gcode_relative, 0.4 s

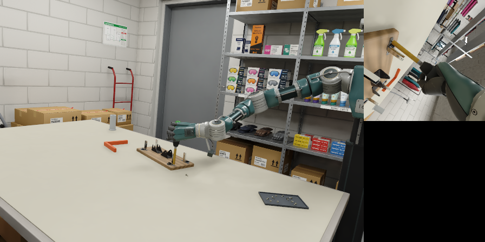R 537 -698 143, -19 -97 -13, 98 -18 -9, 0, tips 35 64 103, 20 38 67, 5 36 67, -9 33 63, -22 31 60. Base. Camera 1483 64 420, -79 -58 -18, -60 79 9

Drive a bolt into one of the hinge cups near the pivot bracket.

G91 G1 X-0.2 Y0.2 Z-0.4
